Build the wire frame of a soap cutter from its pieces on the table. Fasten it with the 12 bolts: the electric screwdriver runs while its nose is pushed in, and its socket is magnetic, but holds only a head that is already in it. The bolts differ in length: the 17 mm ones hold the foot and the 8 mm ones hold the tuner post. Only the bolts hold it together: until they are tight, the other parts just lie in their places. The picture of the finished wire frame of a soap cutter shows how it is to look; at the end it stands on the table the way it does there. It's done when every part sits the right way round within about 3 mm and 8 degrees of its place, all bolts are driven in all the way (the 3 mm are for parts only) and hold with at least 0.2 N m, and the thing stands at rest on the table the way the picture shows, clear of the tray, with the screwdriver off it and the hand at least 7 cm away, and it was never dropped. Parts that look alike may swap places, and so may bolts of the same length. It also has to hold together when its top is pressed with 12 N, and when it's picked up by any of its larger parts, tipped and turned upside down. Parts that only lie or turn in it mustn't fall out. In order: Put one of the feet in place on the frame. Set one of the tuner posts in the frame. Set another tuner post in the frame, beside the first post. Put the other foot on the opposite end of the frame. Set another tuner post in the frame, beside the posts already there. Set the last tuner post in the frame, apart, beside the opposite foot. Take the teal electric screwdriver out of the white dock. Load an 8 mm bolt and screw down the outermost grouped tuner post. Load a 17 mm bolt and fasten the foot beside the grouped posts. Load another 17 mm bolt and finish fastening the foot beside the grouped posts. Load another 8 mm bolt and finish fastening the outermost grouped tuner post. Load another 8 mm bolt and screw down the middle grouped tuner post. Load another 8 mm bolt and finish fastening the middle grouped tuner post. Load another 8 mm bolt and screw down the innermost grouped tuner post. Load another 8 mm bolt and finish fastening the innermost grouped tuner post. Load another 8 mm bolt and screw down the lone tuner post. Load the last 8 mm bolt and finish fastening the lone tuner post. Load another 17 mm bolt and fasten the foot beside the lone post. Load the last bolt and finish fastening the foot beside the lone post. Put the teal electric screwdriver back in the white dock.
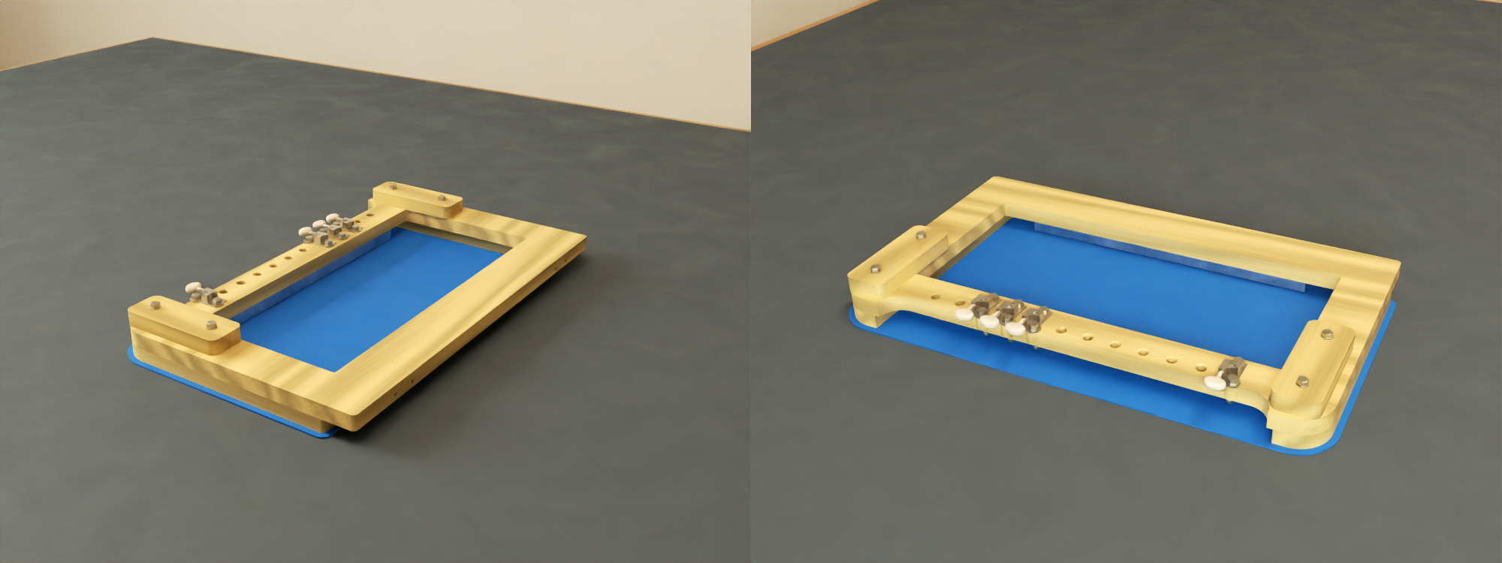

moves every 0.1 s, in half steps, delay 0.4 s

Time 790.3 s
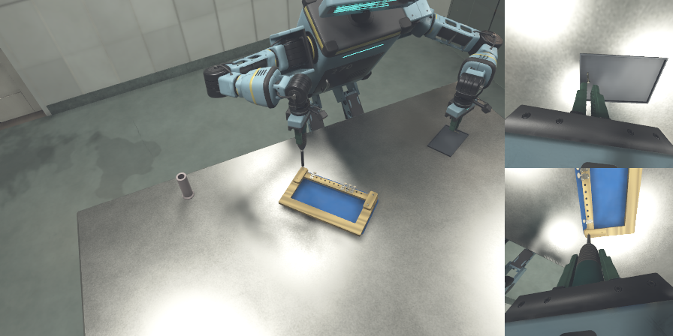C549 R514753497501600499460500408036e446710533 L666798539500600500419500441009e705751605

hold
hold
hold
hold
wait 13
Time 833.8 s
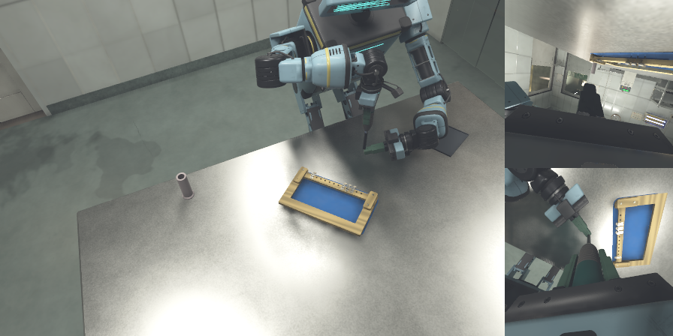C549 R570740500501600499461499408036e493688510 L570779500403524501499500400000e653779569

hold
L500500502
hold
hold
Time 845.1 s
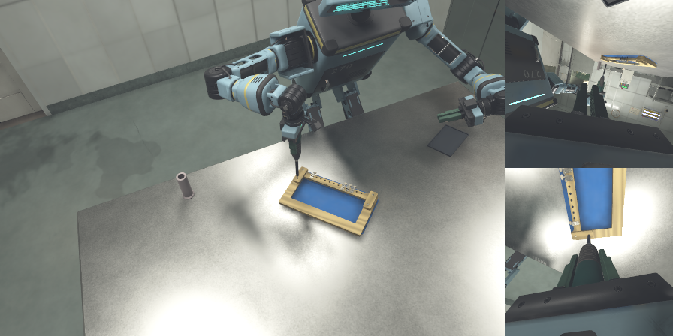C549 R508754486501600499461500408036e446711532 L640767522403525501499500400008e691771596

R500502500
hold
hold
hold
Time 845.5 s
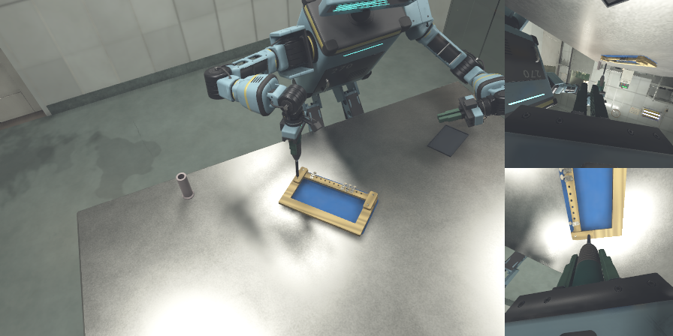C549 R508755486501600499461499408036e446711532 L640767522403525501499500400008e691771596

hold
hold
hold
hold
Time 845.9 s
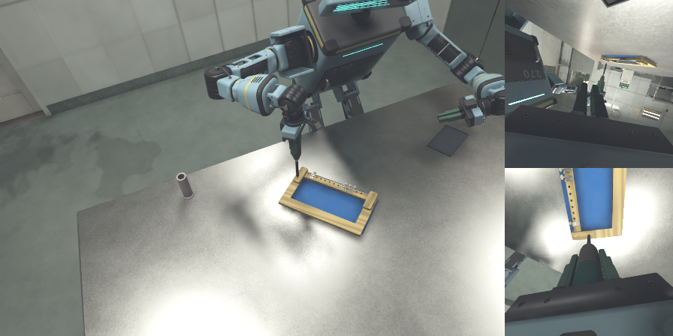C549 R508755486501600499461499408036e446711532 L640767522403525501499500400008e691771596

hold
hold
hold
hold
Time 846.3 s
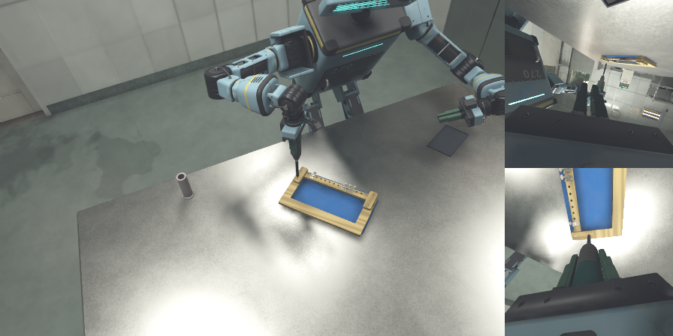C549 R508755486501600499461499408036e446711532 L640767522403525501499500400008e691771596

hold
hold
hold
R500500498
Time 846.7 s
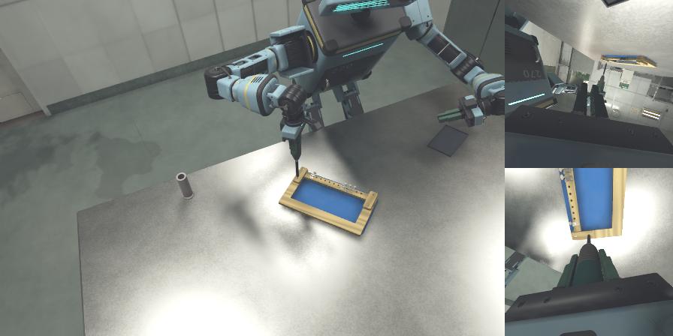C549 R508755486501600499461499408036e446711532 L640767522403525501499500400008e691771596

hold
R498498500
hold
R498498500
hold
R498498500
hold
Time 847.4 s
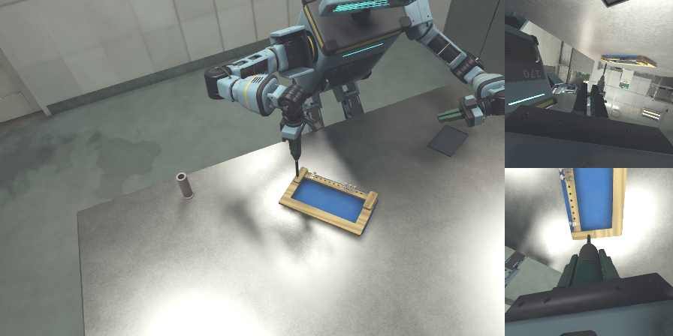C549 R508755486501600499461500408036e446711532 L640767522403525501499500400008e691771596

R500498500
R502500500
hold
R502500500
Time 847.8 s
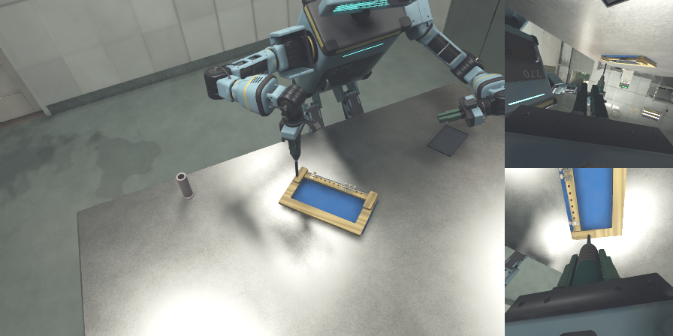C549 R508755486501600499461500408036e446711532 L640767522403525501499500400008e691771596

hold
hold
hold
hold
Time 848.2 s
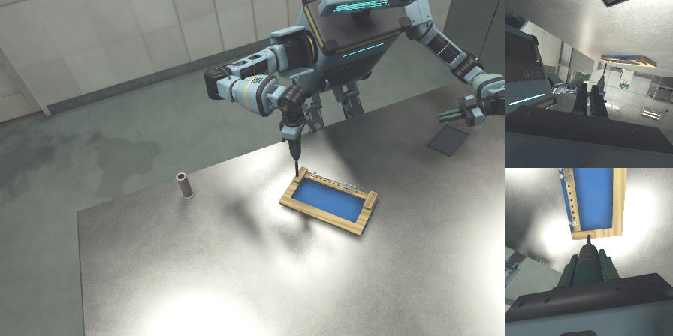C549 R508755486501600499461500408036e446711532 L640767522403525501499500400008e691771596

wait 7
R500502502
R500506502
R500512500
R500514500
R500512500
R500512500
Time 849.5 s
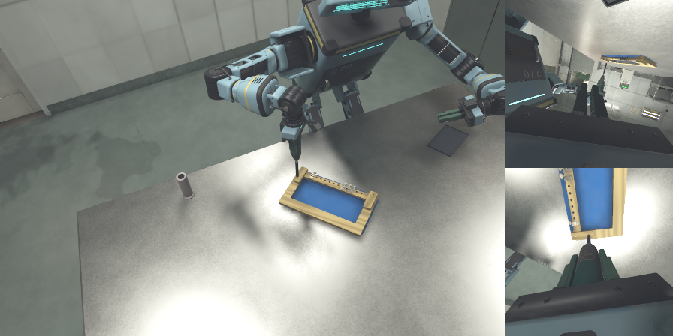C549 R508756486501600499461500408036e446712532 L640767522403525501499500400008e691771596

hold
R500508498
hold
hold
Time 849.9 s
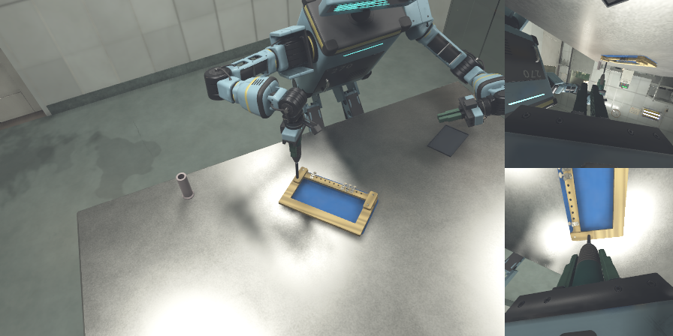C549 R508758486501600499461499408036e446712532 L640767522403525501499500400008e691771596

R500508500
hold
hold
hold
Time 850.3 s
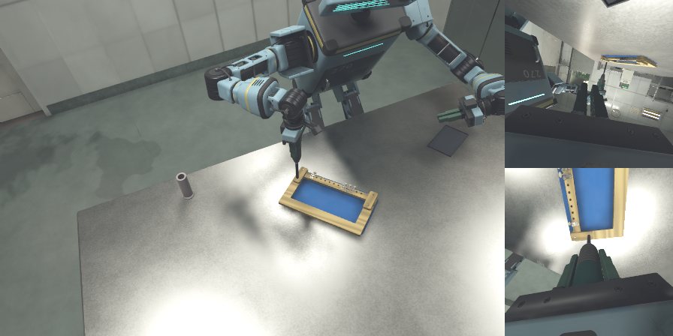C549 R508758486501600499461500408036e446712532 L640767522403525501499500400008e691771596

hold
R500508500
hold
hold
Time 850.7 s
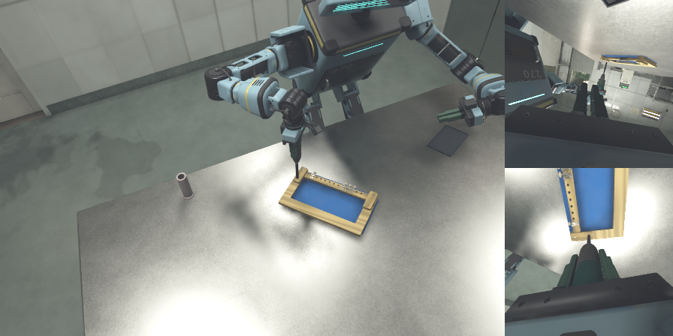C549 R508758486500600499461499408036e446712532 L640767522403525501499500400008e691771596

hold
R498508500
hold
R500508500
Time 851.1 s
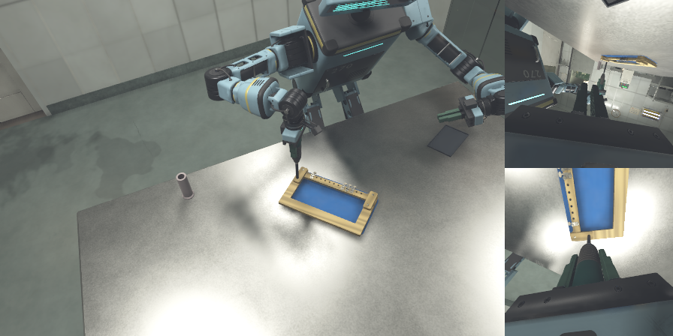C549 R508759486500600499461499408036e446712532 L640767522403525501499500400008e691771596

hold
hold
hold
hold
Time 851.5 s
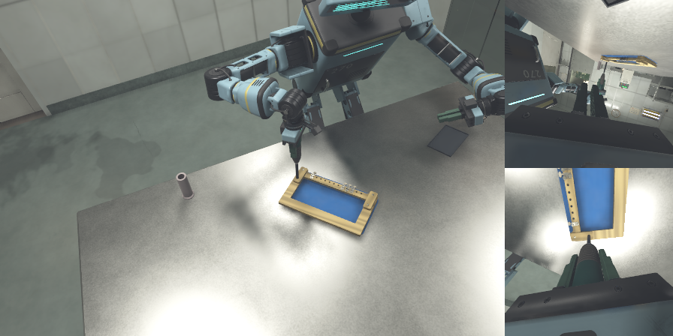C549 R508759486501600499461499408036e446713532 L640767522403525501499500400008e691771596

hold
hold
hold
R500508500
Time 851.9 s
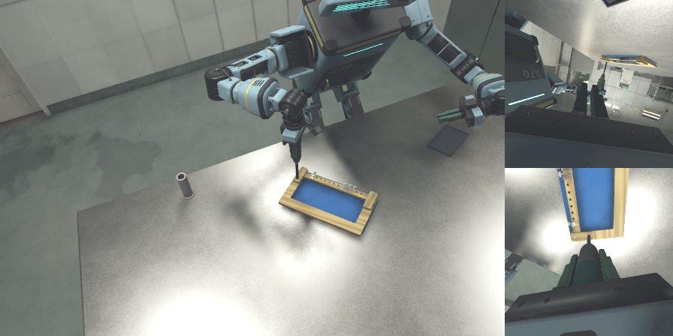C549 R508759486500600499461499408036e446713532 L640767522403525501499500400008e691771596

hold
hold
hold
R500508500
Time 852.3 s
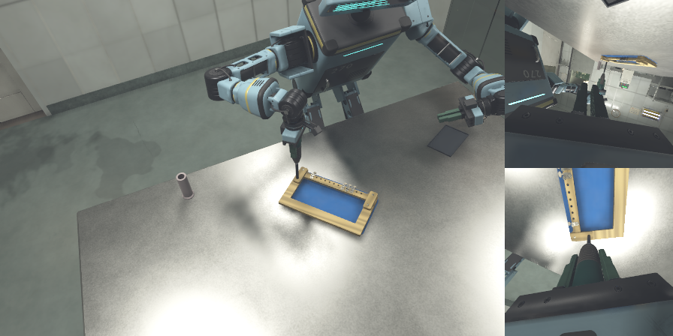C549 R508759486500600499461499408036e446713532 L640767522403525501499500400008e691771596

hold
R500508500
hold
R500508500
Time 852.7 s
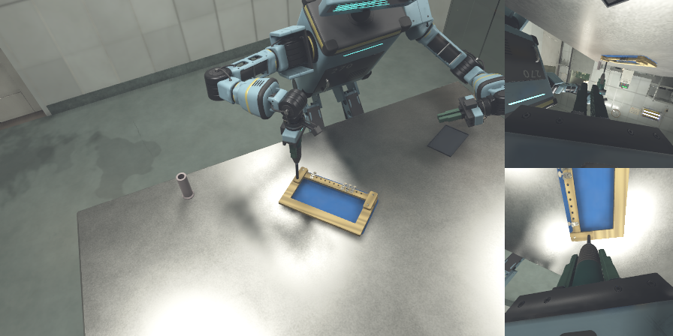C549 R508759486500600499461499408036e446713532 L640767522403525501499500400008e691771596

hold
hold
hold
hold
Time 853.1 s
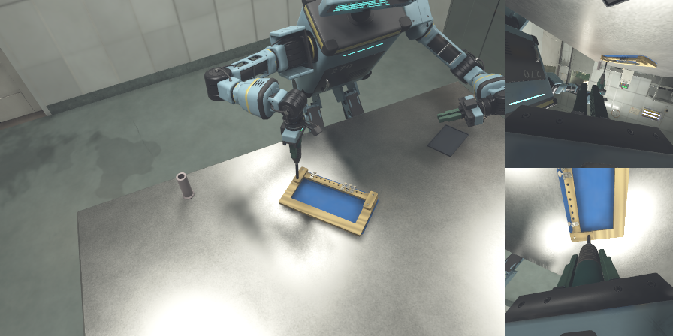C549 R508759486500600499461499408036e446713532 L640767522403525501499500400008e691771596

R500508498
hold
hold
hold
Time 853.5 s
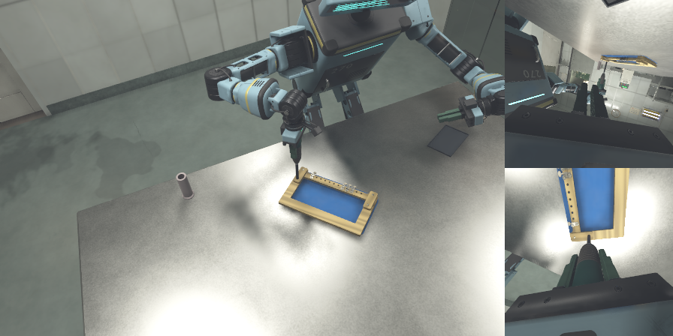C549 R508759486500600499461499408036e446713532 L640767522403525501499500400008e691771596

R500508500
hold
hold
hold
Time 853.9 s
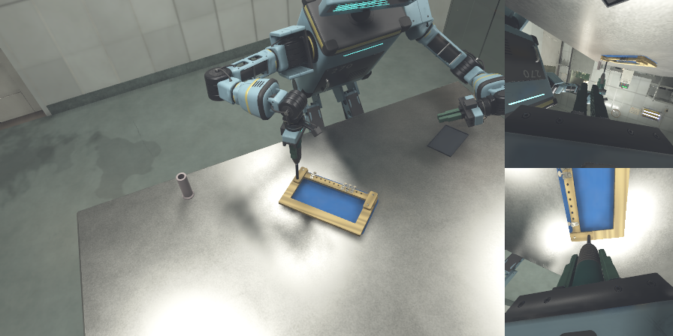C549 R508760486500600500461500408036e446713532 L640767522403525501499500400008e691771596

hold
hold
hold
hold
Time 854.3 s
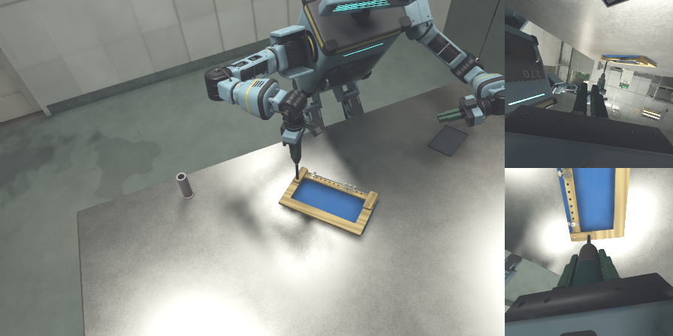C549 R508760486500600499461500408036e446713532 L640767522403525501499500400008e691771596

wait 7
R500504498
R500500500500498498500
R500496500500494498500
R500492500500494500500
R500490500500496500500
R500486500
R500488502
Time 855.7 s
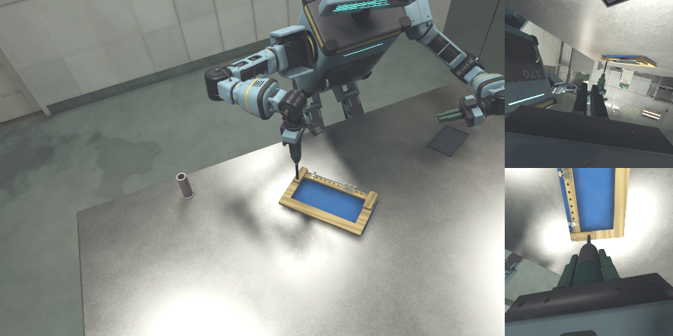C549 R508759486501600499462500407036e446713532 L640767522403525501499500400008e691771596

hold
R500498500
hold
hold
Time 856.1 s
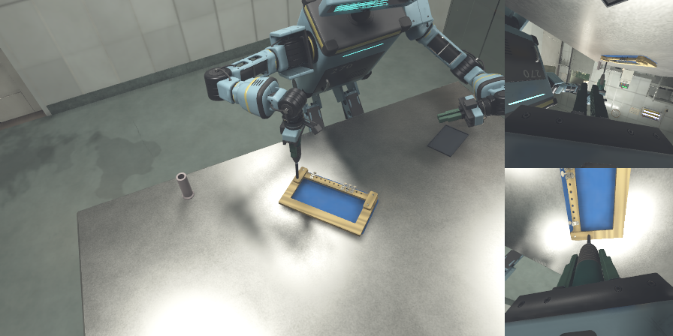C549 R508757486501600499464500407036e446712532 L640767522403525501499500400008e691771596

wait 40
R500496500
R500492498
R501484496
R508478485e511482491
R514474470
R520470449
